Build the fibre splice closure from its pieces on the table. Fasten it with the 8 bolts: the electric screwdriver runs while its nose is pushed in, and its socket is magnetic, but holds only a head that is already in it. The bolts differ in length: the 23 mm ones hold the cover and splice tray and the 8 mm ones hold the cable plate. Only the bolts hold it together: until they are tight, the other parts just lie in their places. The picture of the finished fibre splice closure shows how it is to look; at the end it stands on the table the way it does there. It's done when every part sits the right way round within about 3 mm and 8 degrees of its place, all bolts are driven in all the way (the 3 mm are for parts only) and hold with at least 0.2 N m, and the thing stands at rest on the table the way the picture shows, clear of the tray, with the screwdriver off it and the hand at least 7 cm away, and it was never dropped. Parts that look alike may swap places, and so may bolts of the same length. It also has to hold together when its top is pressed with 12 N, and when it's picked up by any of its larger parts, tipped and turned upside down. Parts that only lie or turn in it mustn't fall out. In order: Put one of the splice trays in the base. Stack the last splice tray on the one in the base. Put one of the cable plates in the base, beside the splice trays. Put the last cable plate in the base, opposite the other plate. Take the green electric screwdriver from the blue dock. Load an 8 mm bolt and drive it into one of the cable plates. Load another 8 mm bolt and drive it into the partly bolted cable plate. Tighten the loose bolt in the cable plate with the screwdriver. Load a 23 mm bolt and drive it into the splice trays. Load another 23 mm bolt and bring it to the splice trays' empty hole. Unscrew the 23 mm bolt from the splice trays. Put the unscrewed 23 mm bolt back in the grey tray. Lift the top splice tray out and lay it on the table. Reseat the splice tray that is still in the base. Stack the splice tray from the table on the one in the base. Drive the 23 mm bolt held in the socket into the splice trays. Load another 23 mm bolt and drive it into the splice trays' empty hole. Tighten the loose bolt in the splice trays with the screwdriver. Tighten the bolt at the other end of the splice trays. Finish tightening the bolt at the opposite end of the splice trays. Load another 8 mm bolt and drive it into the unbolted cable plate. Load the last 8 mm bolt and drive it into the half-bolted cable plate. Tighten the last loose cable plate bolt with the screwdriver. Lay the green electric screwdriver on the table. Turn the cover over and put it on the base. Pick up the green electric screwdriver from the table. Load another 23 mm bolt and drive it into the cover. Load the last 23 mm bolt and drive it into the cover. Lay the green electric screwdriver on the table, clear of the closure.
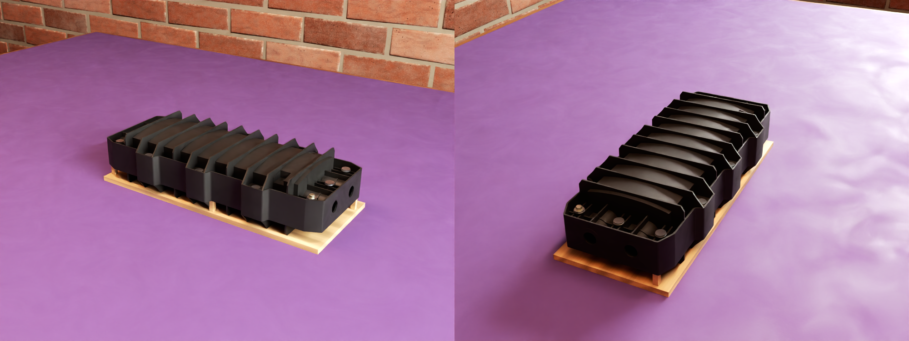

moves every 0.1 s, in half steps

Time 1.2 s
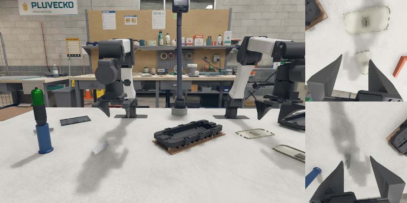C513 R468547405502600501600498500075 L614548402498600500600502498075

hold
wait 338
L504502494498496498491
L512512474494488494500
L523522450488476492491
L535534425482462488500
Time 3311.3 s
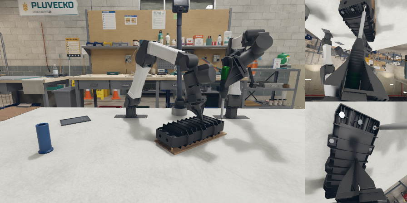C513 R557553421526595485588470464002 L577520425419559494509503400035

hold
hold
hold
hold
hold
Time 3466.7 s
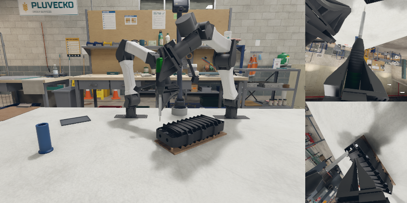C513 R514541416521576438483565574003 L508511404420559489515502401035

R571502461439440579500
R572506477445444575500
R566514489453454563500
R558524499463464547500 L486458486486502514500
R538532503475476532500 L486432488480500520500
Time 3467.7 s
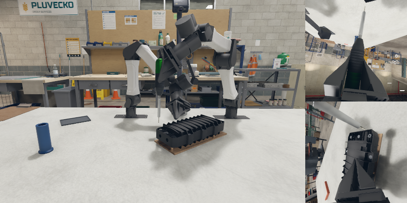C513 R529549414515563424430561537003 L507512404419557488515501401035

R494532504500500504500 L494430494474500526500
R494532504502500506500 L498426498476500524500
R492532506504500508500 L496416496476500524500
L496408496476500524500
R490542512508498512500
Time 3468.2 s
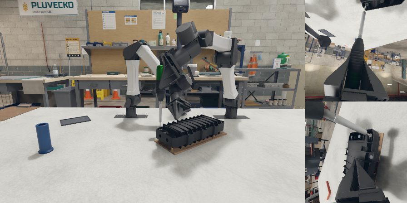C513 R529550414516561422431563536003 L508517405419558489515502401035

R488552516514496514500
R484564522518496518500
R479574528522494520500 L492404492
R479576528
hold
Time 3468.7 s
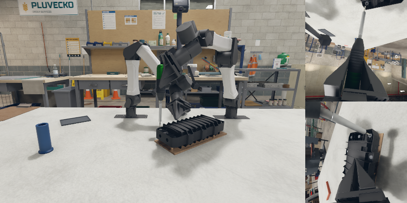C513 R530550414516562423431563536003 L508516405419557488515501401035

hold
hold
hold
hold
hold
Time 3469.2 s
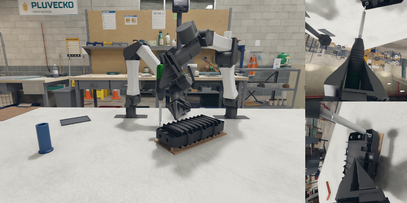C513 R530550414516562423431563536003 L508516405419557488515501401035

hold
hold
hold
hold
hold
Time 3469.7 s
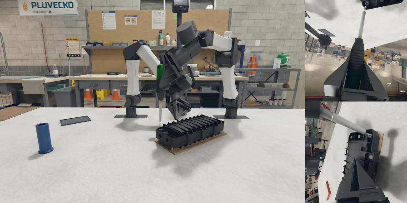C513 R530550414516562423431563536003 L508516405419557488515501401035

hold
hold
hold
hold
hold
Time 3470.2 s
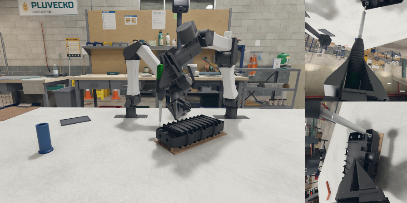C513 R530550414516562423431563536003 L508516405419557488515501401035

hold
hold
hold
hold
hold
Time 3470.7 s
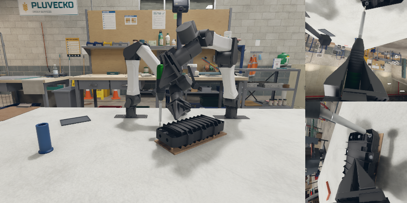C513 R530550414516562423431563536003 L508516405419557488515501401035

hold
hold
hold
hold
hold
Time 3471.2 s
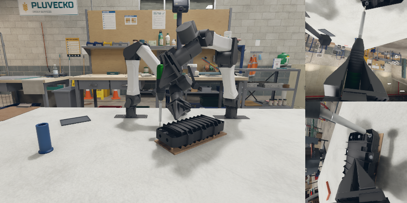C513 R530550414516562423431563536003 L508516405419557488515501401035

hold
hold
hold
hold
hold
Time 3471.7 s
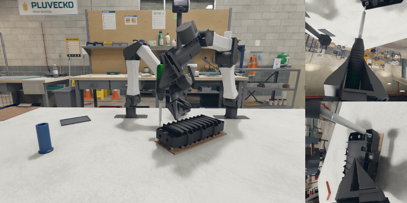C513 R530550414516561423431563536003 L508516405419557488515501401035

hold
hold
hold
hold
hold
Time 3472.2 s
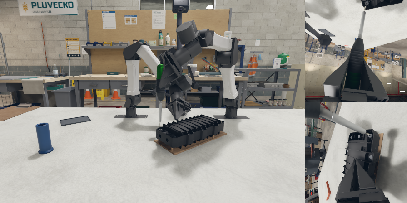C513 R530550414516561423431563536003 L508516405419557488515501401035

hold
hold
hold
hold
hold
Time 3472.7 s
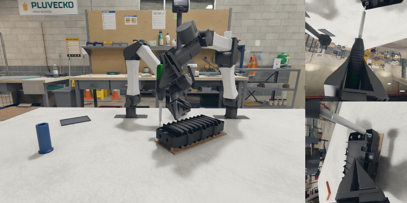C513 R530550414516561423431563536003 L508516405419557488515501401035

hold
hold
hold
hold
hold
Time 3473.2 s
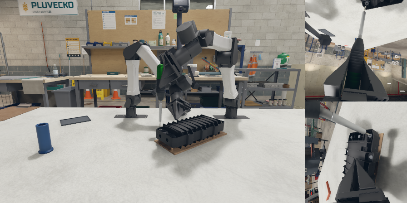C513 R530550414516561423431563536003 L508516405419557488515501401035

hold
hold
hold
hold
hold
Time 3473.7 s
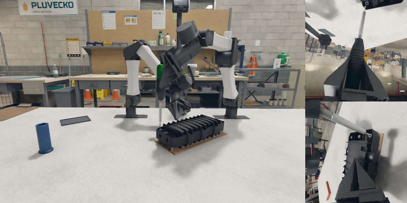C513 R530550414516561423431563536003 L508516405419557488515501401035

hold
hold
hold
hold
hold
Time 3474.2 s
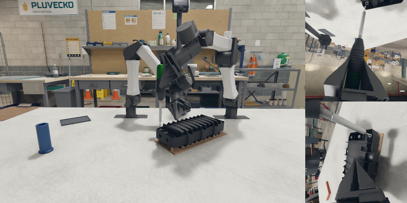C513 R530550414516561423431563536003 L508516405419557488515501401035

hold
hold
hold
hold
hold
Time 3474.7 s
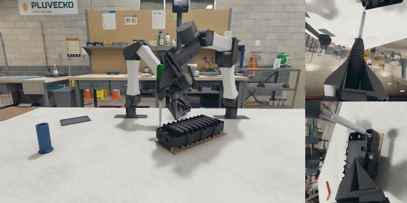C513 R530550414516561423431563536003 L508516405419557488515501401035

hold
hold
hold
hold
hold
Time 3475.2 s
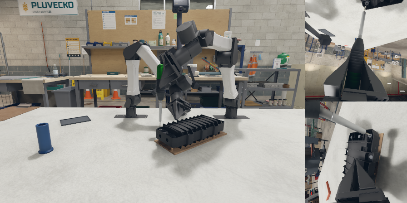C513 R530550414516561423431563536003 L508516405419557488515501401035

hold
hold
hold
hold
hold
